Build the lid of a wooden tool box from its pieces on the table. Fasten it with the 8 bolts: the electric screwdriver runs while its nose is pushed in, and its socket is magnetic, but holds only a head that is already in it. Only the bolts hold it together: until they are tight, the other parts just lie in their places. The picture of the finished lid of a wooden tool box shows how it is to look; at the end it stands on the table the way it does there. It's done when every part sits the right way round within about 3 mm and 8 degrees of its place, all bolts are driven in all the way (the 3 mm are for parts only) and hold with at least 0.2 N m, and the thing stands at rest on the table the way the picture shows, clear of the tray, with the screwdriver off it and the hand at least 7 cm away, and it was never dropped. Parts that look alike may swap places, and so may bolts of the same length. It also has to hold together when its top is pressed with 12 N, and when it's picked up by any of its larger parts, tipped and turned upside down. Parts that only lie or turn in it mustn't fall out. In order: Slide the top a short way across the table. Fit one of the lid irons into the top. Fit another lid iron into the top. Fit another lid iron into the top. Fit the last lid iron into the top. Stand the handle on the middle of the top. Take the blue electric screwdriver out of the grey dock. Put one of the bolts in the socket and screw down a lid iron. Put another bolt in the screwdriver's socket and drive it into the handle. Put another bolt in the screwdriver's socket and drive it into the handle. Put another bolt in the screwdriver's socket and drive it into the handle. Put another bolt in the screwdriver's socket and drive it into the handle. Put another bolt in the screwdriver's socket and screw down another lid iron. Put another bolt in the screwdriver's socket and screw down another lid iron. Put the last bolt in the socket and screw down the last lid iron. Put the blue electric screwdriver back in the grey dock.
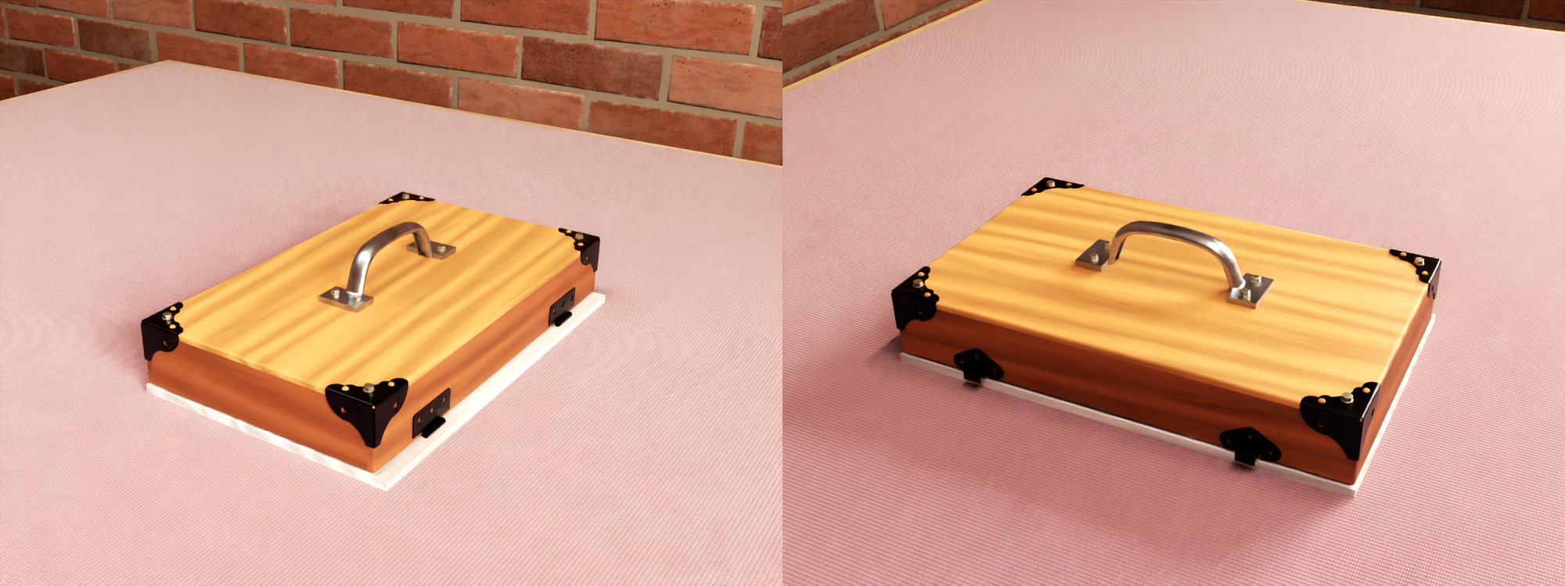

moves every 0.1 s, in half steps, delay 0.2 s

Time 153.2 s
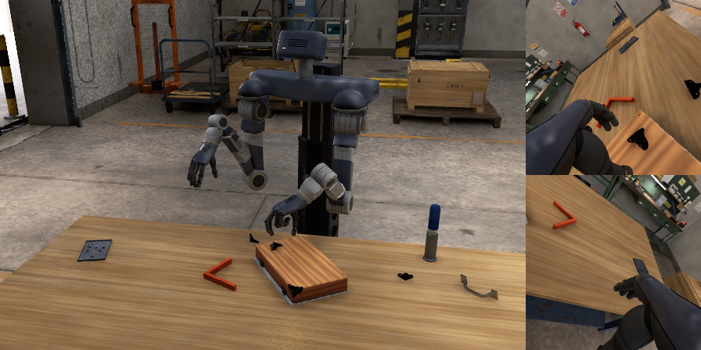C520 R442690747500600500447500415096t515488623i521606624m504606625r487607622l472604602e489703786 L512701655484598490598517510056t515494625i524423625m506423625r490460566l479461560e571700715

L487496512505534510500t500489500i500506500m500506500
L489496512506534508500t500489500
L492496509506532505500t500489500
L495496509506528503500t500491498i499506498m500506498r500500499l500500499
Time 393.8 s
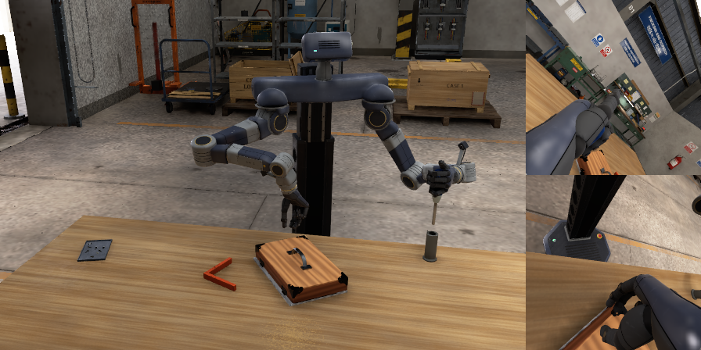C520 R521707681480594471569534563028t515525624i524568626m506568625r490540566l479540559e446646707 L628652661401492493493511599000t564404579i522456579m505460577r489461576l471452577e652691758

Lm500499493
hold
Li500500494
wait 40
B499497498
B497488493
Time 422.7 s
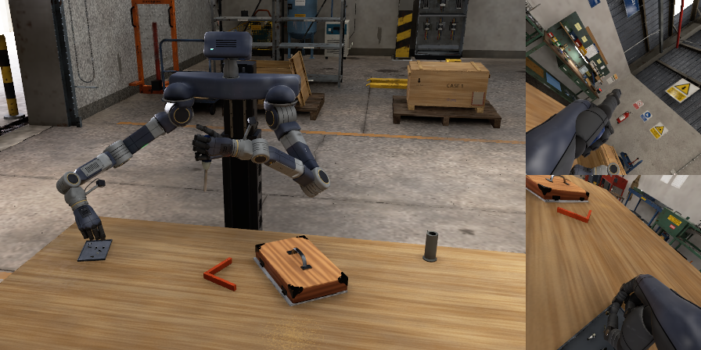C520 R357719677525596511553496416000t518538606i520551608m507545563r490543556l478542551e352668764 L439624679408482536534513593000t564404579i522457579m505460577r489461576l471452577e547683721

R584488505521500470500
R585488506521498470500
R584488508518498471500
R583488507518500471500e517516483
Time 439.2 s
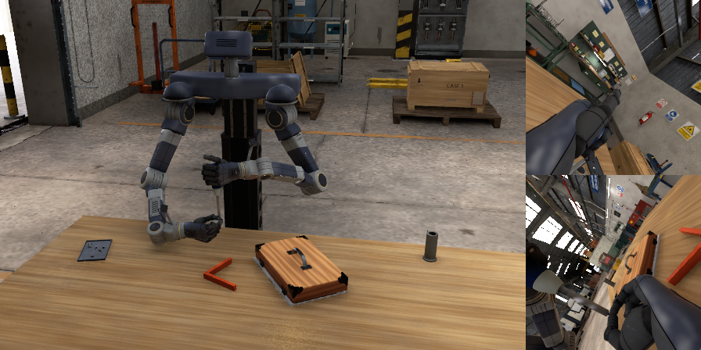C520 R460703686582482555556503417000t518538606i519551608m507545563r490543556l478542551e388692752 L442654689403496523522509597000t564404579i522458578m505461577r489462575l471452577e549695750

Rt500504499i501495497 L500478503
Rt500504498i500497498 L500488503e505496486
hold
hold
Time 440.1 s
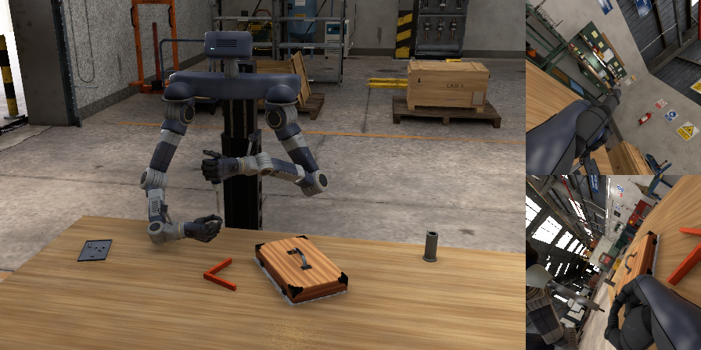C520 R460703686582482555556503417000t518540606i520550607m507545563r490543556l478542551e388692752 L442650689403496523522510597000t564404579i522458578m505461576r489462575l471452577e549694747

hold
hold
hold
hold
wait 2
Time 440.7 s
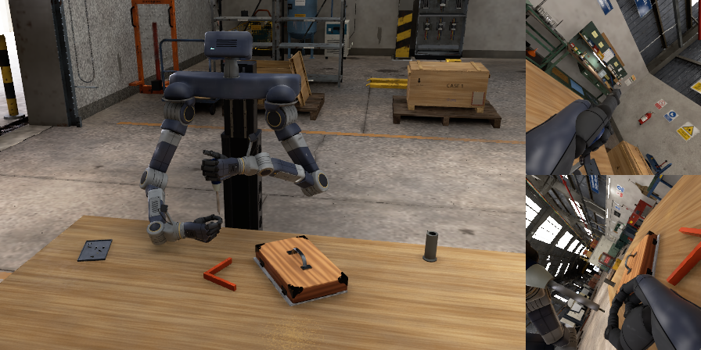C520 R460703686582482555556503417000t518540606i520550607m507545563r490543556l478542551e388692752 L442650689403496523522510597000t564404579i522458578m505461577r489462575l471452577e549694747

hold
hold
hold
hold
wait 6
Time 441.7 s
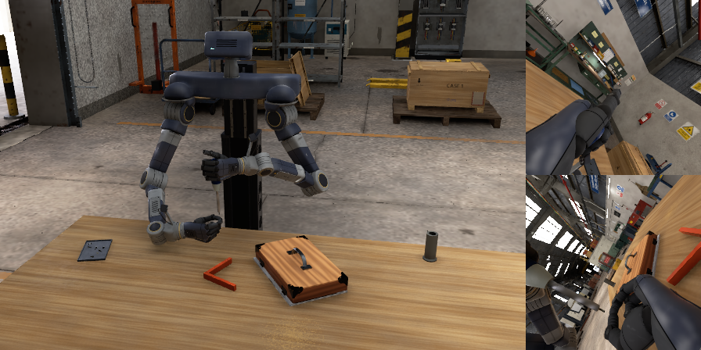C520 R460703686582482555556503417000t518540606i520550607m507545563r490543556l478542551e388692752 L442650689403496523522510597000t564404579i522458578m505461576r489462575l471452577e549694747

hold
hold
hold
hold
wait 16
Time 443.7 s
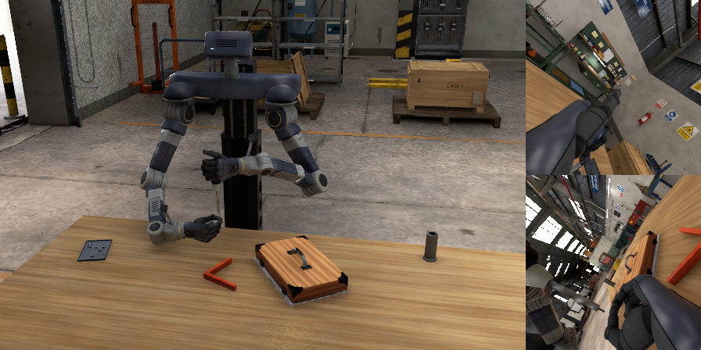C520 R460703686582482555556503417000t518540606i520550607m507545563r490543556l478542551e388692752 L442650689403496523522510597000t564404579i522458578m505461576r489462575l471452577e549694747

hold
hold
hold
hold
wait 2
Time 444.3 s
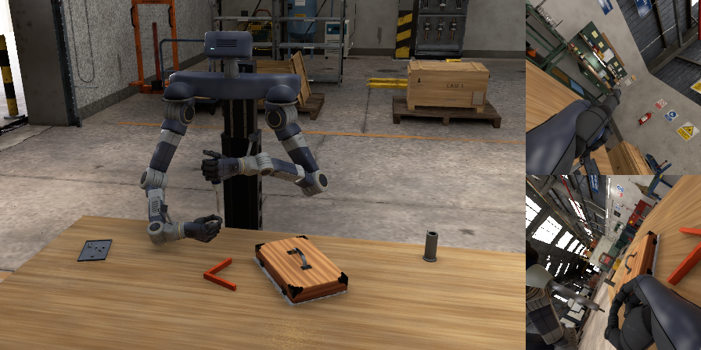C520 R460703686582482555556503417000t518540606i520550607m507545563r490543556l478542551e388692752 L442650689403496523522510597000t564404579i522458578m505461576r489462575l471452577e549694747

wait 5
R503498503 L501496501
R513496504502498504500 L503484497
R523492504503494508500 L509476490499498499500
R532488507504492514500e489490488 L525484469499494499500
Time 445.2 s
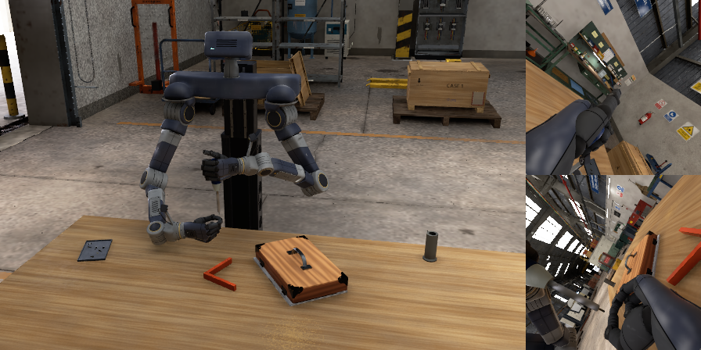C520 R461703686582482555556504417000t518540606i520550607m507545563r490543556l478542551e388692752 L442649689403496523522509597000t564404579i522458578m505461576r489462575l471452577e549694746

R539486508505492518500 L541498445500490500500
R543484506507492519500 L553506429500486500500
R548482506505492521500 L558508420500486500500
R551480506506492524500 L558508417499486501500e511488488
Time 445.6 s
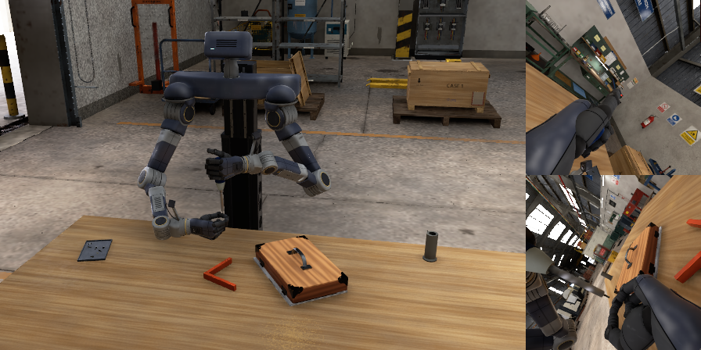C520 R468701687580489559560513421000t518540606i520550607m507545563r490543556l478542551e386690749 L448647679402496517517509598000t564404579i522458578m505461576r489462575l471452577e552692744

R555480504507494525500 L556508419497486500500
R558480504506496527500e493466456 L558506420499484499500
R558480501504498528500 L558506420500484500500
R558480495502502528500 L558506420500486500500
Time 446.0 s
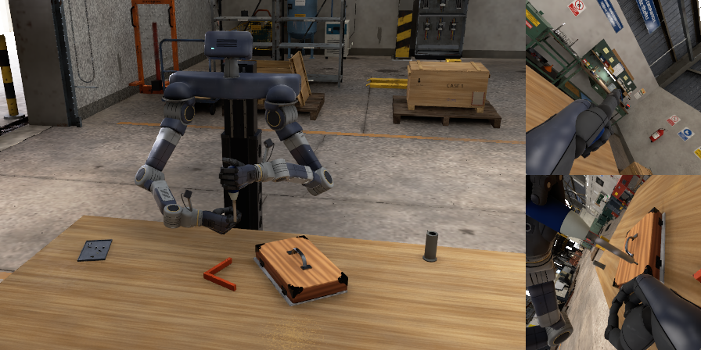C520 R480697688577500563561528426000t518540606i520550607m507545563r490543556l478542551e385684742 L461650660400495507506510599000t564404579i522458578m505461576r489462575l471452577e553690741

R557482490500506527500 L558506420499486499500
R557480487499510526500 L559506419499484499500e501486469
R556480485497514524500 L559506419500484500500
R554478484495518520500e512448454 L559504419500484500500
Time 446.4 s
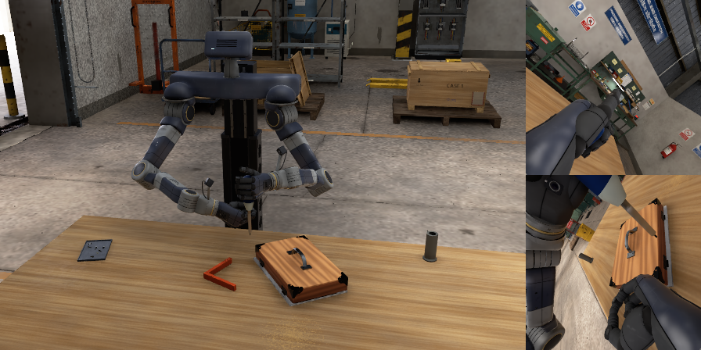C520 R493694686577515562552541425000t518540606i520550607m507545563r490543556l478542551e387675731 L474651642400494496496511599000t564404579i522458578m505461576r489462575l471452577e552688735

R551480481495520517500 L558506420500484500500
R548480479494522516500 L556506419499484499500
R547478478492524512500 L555506420499484499500e489476455
R543476476491526508500 L555506420500484500500
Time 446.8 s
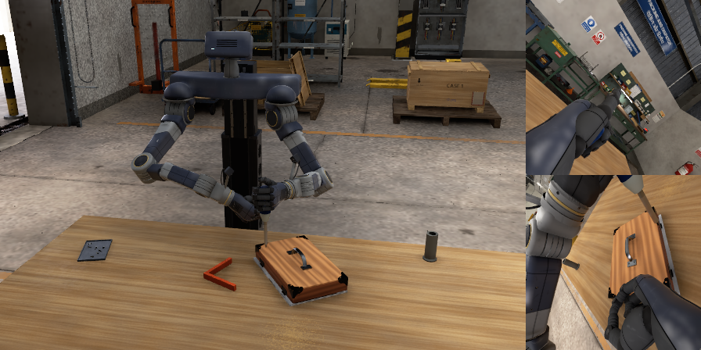C520 R506690680582531549533545417000t518540606i520550607m507545563r490543556l478542551e390664721 L489653620402493484483511598000t564404579i522458578m505461576r489462575l471452577e551685727

R538478475492526503500 L555506420500484500500
R533480475494522500500 L552506423499486499500
R528482474494520497500e529464480 L547506429499488499500
R525482474494518497500 L536514444500488500500
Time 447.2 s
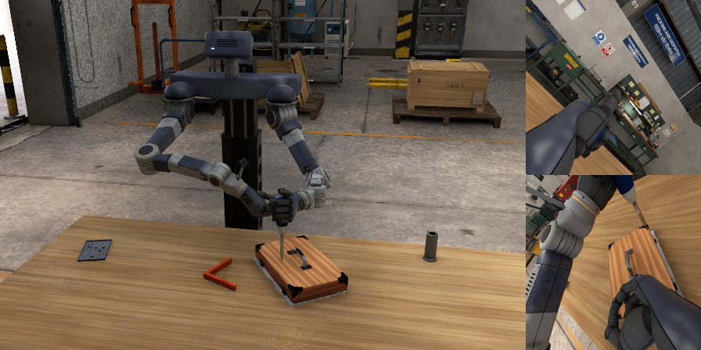C520 R515686675587536534518541411000t518540606i520550607m507545563r490543556l478542551e395653715 L500655604404492474474511596000t564404579i522458578m505461576r489462575l471452577e547679717

R524482476494516497500 L525524463
R520486480494514497500 L512536484501496499500
R516488485496512496500 L503538497500496497500e490502494
R513490488497512497500 L497534503
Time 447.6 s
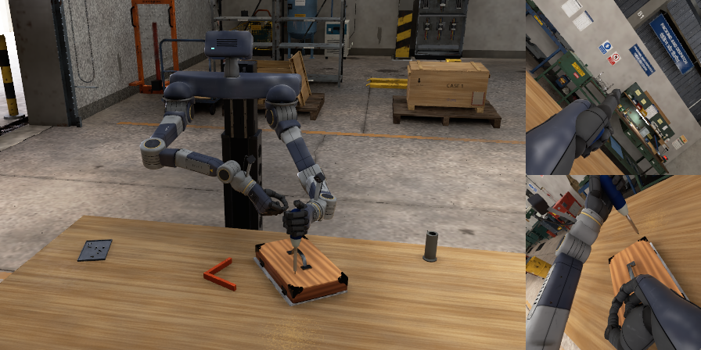C520 R521683668591536521507537407000t518540606i520550607m507545563r490543556l478542551e401649713 L508660593405491469468512594000t564404579i522458578m505461576r489462575l471452577e542675711

R509492492499508499500 L497524503
R504496496499504499500 L497512503
hold
R499498504 L496496504
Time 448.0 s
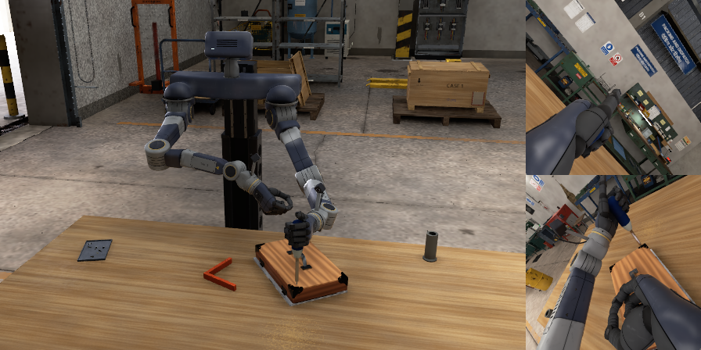C520 R524681665593535515502535406000t518540606i520550607m507545563r490543556l478542551e404651712 L508667592406492467467512593000t564404579i522458578m505461576r489463575l471452577e541676711

hold
hold
hold
hold
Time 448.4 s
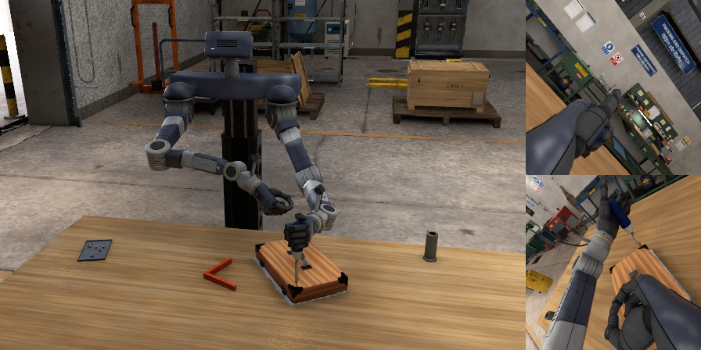C520 R524681664593535514501535406000t518540606i520550607m507545563r490543556l478542551e404651713 L508668592406492467467512593000t564404579i522458578m505461576r489463575l471452577e541676711

hold
hold
hold
hold
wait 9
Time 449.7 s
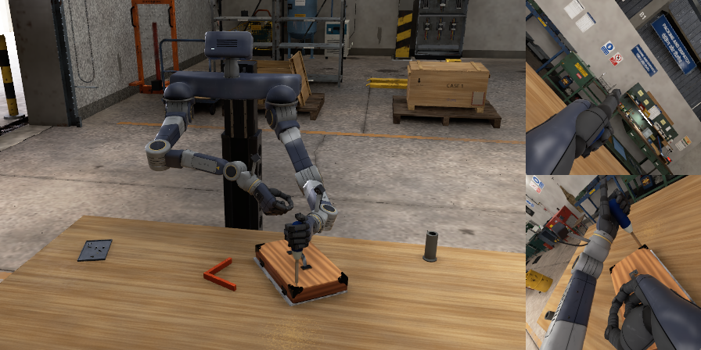C520 R524681664593535514501535406000t518540606i520550607m507545563r490543556l478542551e404651713 L508668592406492467467512593000t564404579i522458578m505461576r489463575l471452577e541676711

hold
hold
hold
hold
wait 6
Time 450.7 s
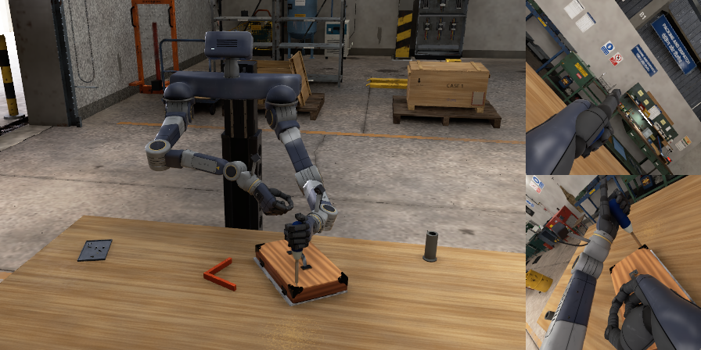C520 R524681664593535514501535406000t518540606i520550607m507545563r490543556l478542551e404651713 L508668592406492467467512593000t564404579i522458578m505461576r489463575l471452577e541676711

hold
hold
hold
hold
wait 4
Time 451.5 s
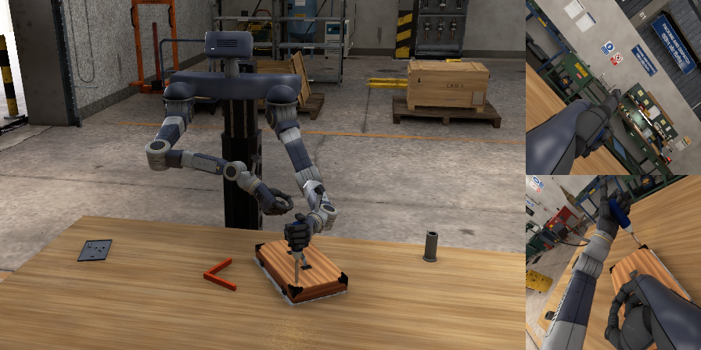C520 R524681664593535514501535406000t518540606i520550607m507545563r490543556l478542551e404651713 L508668592406492467467512593000t564404579i522458578m505461576r489463575l471452577e541676711

hold
hold
hold
hold
hold
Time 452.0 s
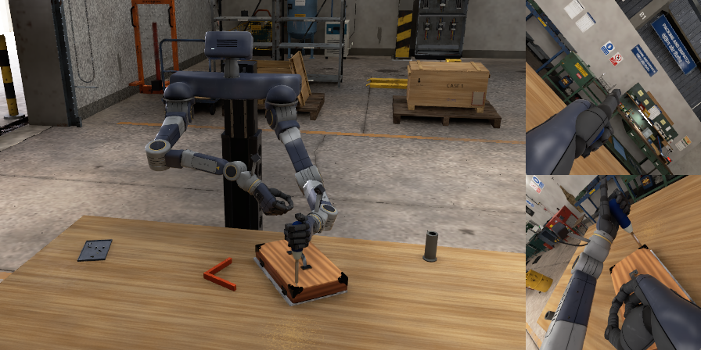C520 R524681664593535514501535406000t518540606i520550607m507545563r490543556l478542551e404651713 L508668592406492467467512593000t564404579i522458578m505461576r489463575l471452577e541676711

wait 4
L497496503
L492496500
L489498498
hold
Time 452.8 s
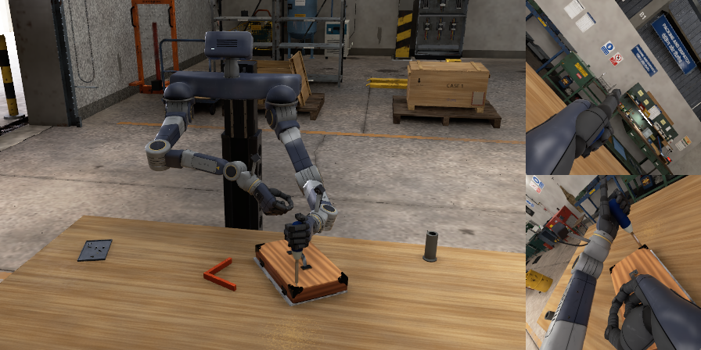C520 R524681664593535514501535406000t518540606i520550607m507545563r490543556l478542551e404651713 L508668592406492467467512593000t564404579i522458578m505461576r489463575l471452577e540676711

L497500503
L499500504
L499500504
L499500504
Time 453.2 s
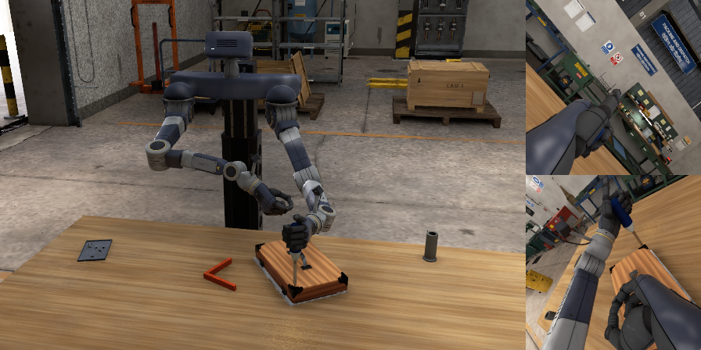C520 R524681664593535514501535406000t518540606i520550607m507545563r490543556l478542551e404651713 L507668591406492467467512593000t564404579i522458578m505461576r489463575l471452577e540676710

L497500503
L497500503
L499498504
L499498504
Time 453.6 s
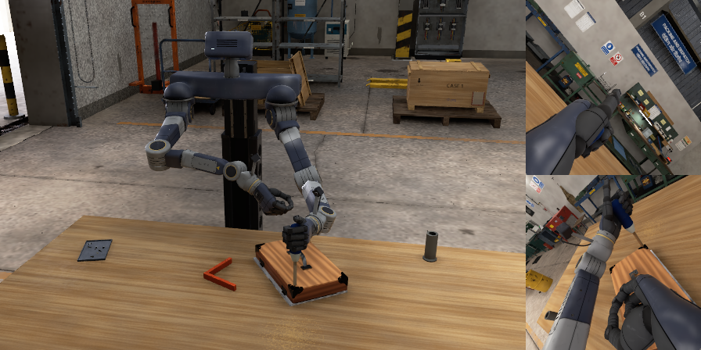C520 R524681664593535514501535406000t518540606i520550607m507545563r490543556l478542551e404651713 L507669591406492467467512593000t564404579i521458578m505461576r489463575l471452577e539676710

hold
hold
L497496503501500499500
hold
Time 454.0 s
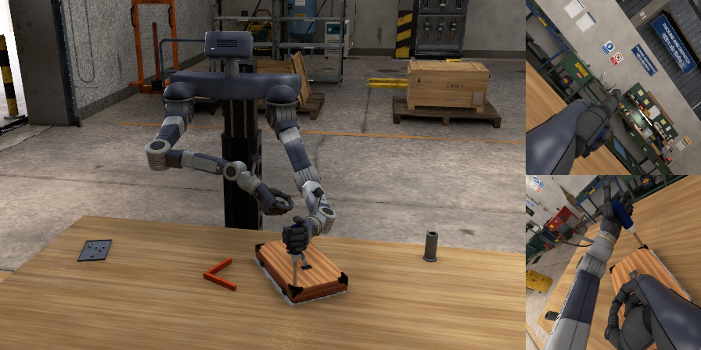C520 R524681664593535514501535406000t518540606i520550607m507545563r490543556l478542551e404651713 L507670591406492467467512593000t564404579i521458578m505461576r489463575l471452577e539676710

hold
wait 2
L499500504
L499504504
L499504504
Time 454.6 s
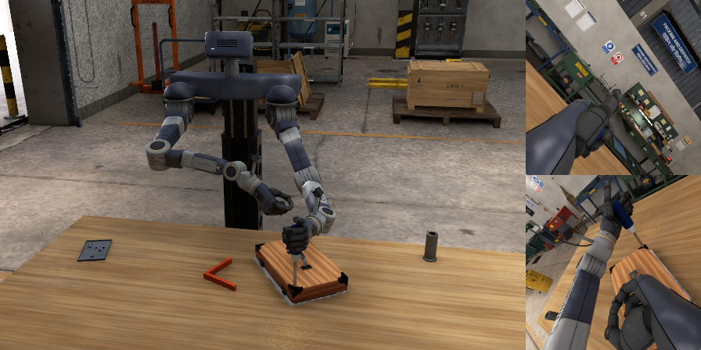C520 R524681664593535514501535406000t518540606i520550607m507545563r490543556l478542551e404651713 L507670591406492467467512594000t564404579i521458578m505461576r489463575l471452577e539676710

L497506503
hold
L499508501
L500508503
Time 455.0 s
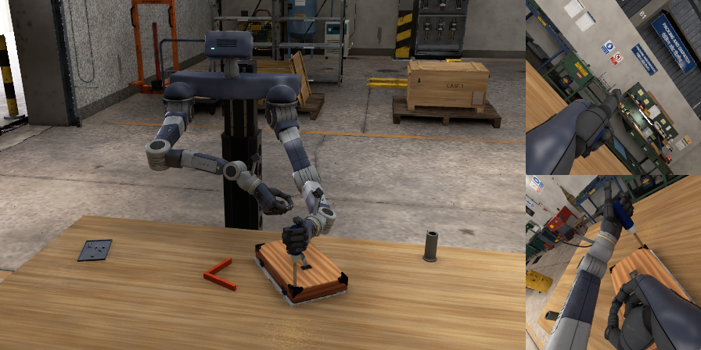C520 R524681665593535514501535406000t518540606i520550607m507545563r490543556l478542551e404651713 L507670592406492468467512594000t564404579i522458578m505461576r489462575l471452577e539676710

L500508503r499499494
hold
L500508503
hold
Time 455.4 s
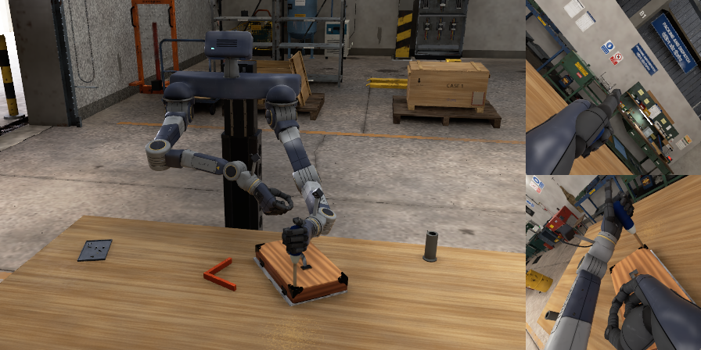C520 R524681665593535514501535406000t518540606i520550607m507545563r490543556l478542551e404651713 L507671591406492468467512594000t565404579i522458578m505461576r489463575l471452577e539676710

L500510503
hold
hold
hold
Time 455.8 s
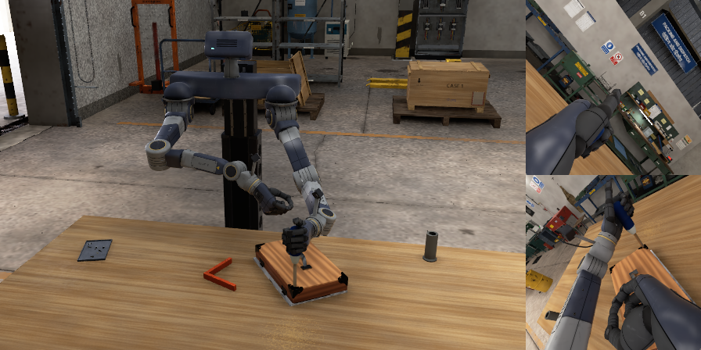C520 R524681665593535514501535406000t518540606i520550607m507545563r490543556l478542551e404651713 L507671591406493468467512594000t565404579i522458578m505461576r488463575l471452577e539676709

L500510503
hold
hold
hold
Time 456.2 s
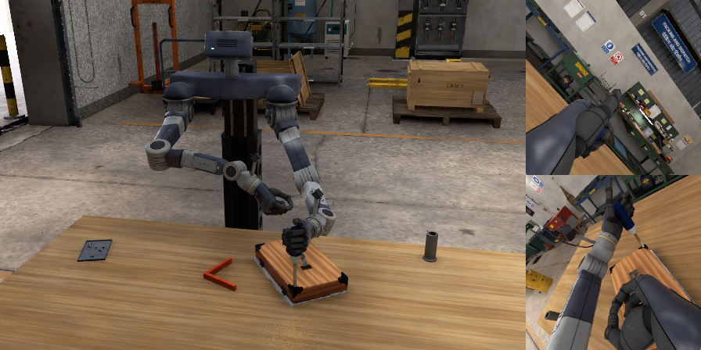C520 R524681665593535514501535406000t518540606i520550607m507545563r490543556l478542551e404651713 L507671591406493468467512594000t565404579i522458578m505461576r488463575l471452577e539676709

hold
hold
hold
hold
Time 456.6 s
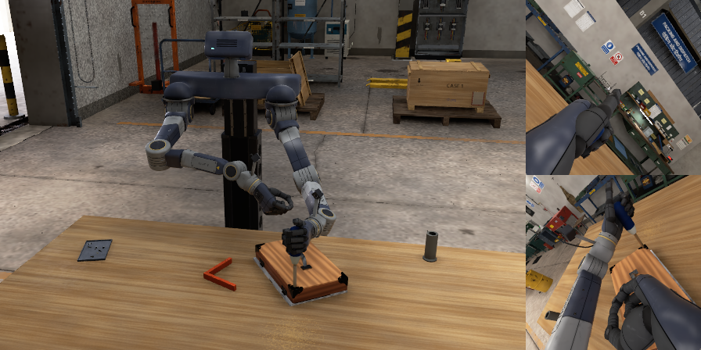C520 R524681665593535514501535406000t518540606i520550607m507545563r490543556l478542551e404651713 L507671591406493468467512594000t565404579i522458578m505461576r488463575l471452577e539676709

hold
L502510504
hold
L500508503
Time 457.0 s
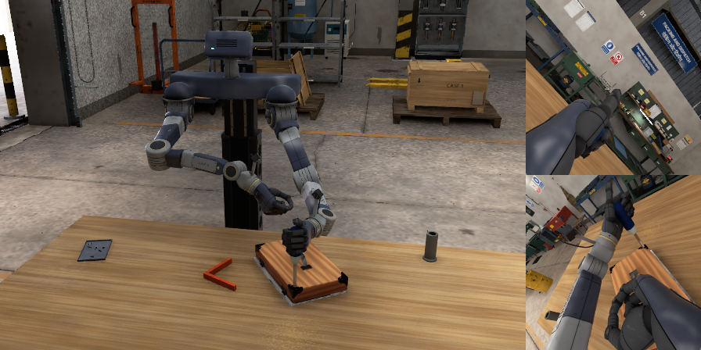C520 R524681665593535514501535406000t518540606i520550607m507545563r490543556l478542551e404651713 L507671591406493468467512594000t565404579i522458578m505461576r488463575l471452577e539676709

L500508503
hold
hold
hold
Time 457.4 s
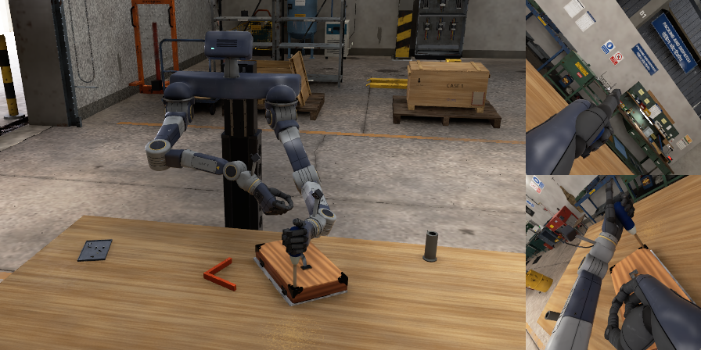C520 R524681665593535514501535406000t518540606i520550607m507545563r490543556l478542551e404651713 L507671591406493468467512594000t565404579i522458578m505461576r488463575l471452577e538676709

hold
hold
L502510504
hold
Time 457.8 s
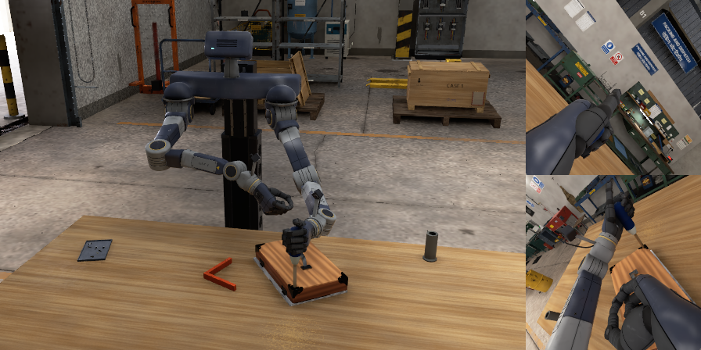C520 R524681665593535514501535406000t518540606i520550607m507545563r490543556l478542551e404651713 L507672591406493468467512594000t565404579i522458578m505461576r488463575l471452577e538676709

hold
hold
L500510503
hold
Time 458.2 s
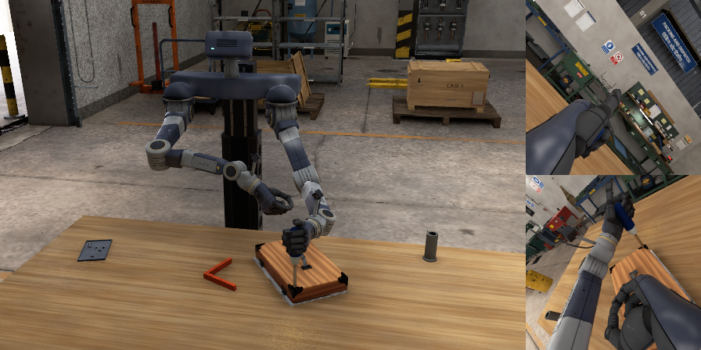C520 R524681665593535514501535406000t518540606i520550607m507545563r490543556l478542551e404651713 L507672591406493468467512594000t565404579i522458578m505461576r488463575l471452577e538676709

hold
hold
L500510503
hold
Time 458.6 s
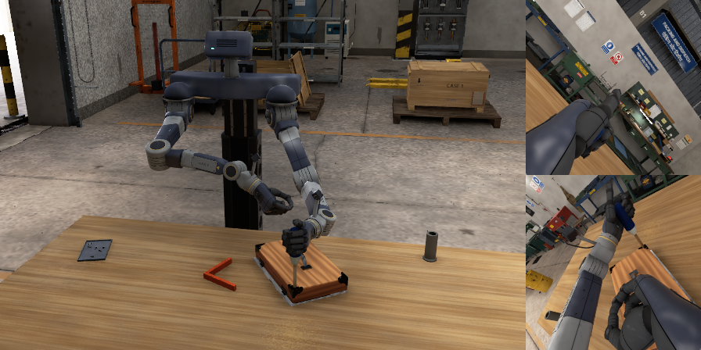C520 R524681665593535514501535406000t518540606i520550607m507545563r490543556l478542551e404651713 L507672591406493468467512594000t565404579i522458578m505461576r488463575l471452577e538676709

L502510504
hold
hold
hold
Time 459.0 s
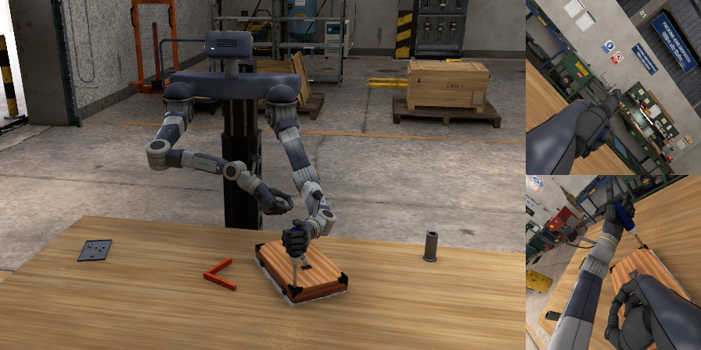C520 R524681665593535514501535406000t518540606i520550607m507545563r490543556l478542551e404651713 L507672591406493468467512594000t565404579i522458578m505461576r488463575l471452577e538676709

hold
Le378502472
hold
Lr500499494
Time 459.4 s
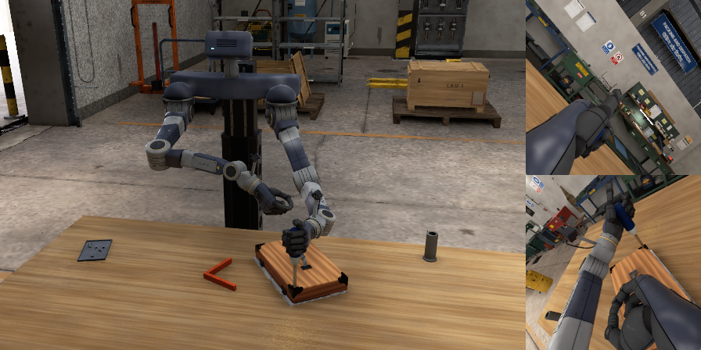C520 R524681665593535514501535406000t518540606i520550607m507545563r490543556l478542551e404651713 L507671591406493467467513593000t565404579i521458578m505461576r488463575l471452577e535676709

L495514509l500501498
L495512509
L496506504
hold
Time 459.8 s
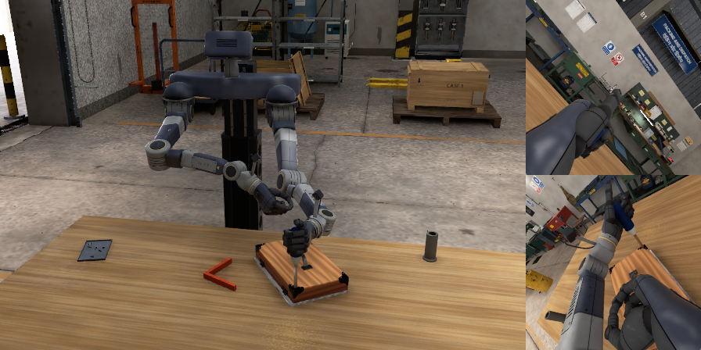C520 R524681665593535514501535406000t518540606i520550607m507545563r490543556l478542551e404651713 L507672591406493467466512593000t565405579i521458578m505461577r489463575l471452577e523676706

L499508504
L499508504
L497510506
hold
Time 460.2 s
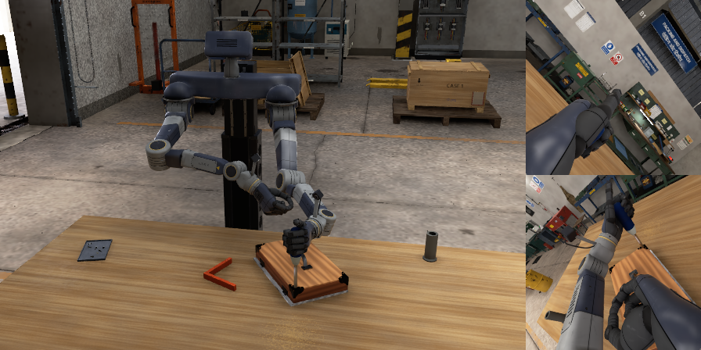C520 R524681665593535514501535406000t518540606i520550607m507545563r490543556l478542551e404651713 L507672591406493467467513593000t565405579i521458578m505461576r489463575l471453577e523676706

hold
hold
hold
Le493496493
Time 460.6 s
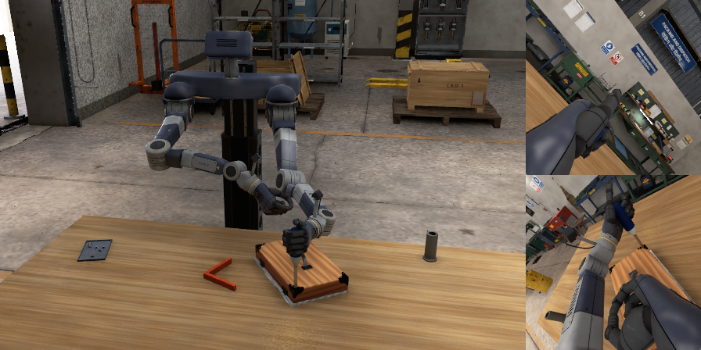C520 R524681665593535514501535406000t518540606i520550607m507545563r490543556l478542551e404651713 L507672592406493467467513593000t565405579i521458578m505461576r489463575l471453577e523676706

hold
L497508503
hold
hold
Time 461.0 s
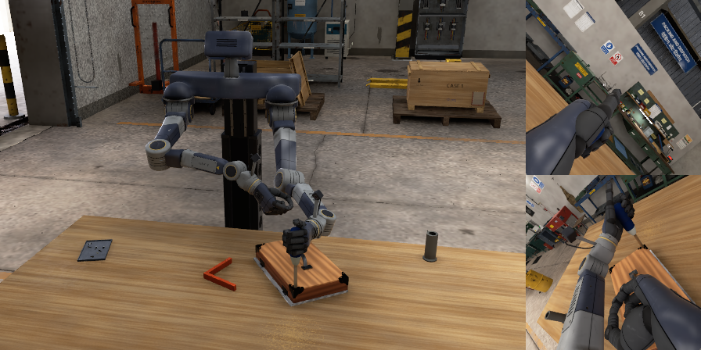C520 R524681665593535514501535406000t518540606i520550607m507545563r490543556l478542551e404651713 L507672591406493468467513593000t565405579i521458578m505461576r489463575l471453577e522676706

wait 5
L499504504
L499500504
L499498501501496501500
L500494500501490501500
L500492500501490501500
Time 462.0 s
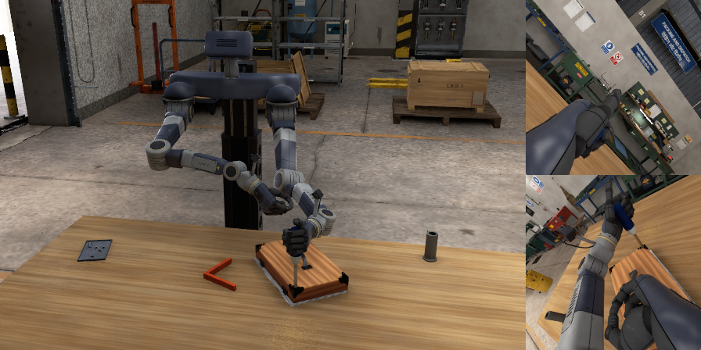C520 R524681665593535514501535406000t518540606i520550607m507545563r490543556l478542551e404651713 L507671591406493467466513593000t565405579i521458578m505461576r489463575l471453577e521676706

L499488501501492501500
L499486504501500501500i500500494
L496482507500510500500
L498482509
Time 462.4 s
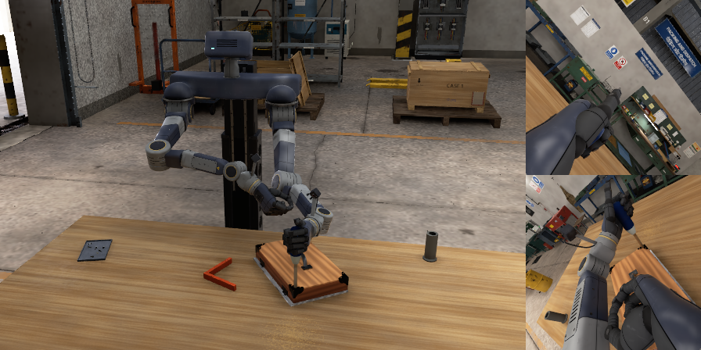C520 R524682664593535514501535406000t518540606i520550607m507545563r490543556l478542551e404651713 L507671591408492463462512592000t565405579i521458578m505461576r489463575l471453577e519678708

L497490506501500499500
L499492501501496499500
hold
hold
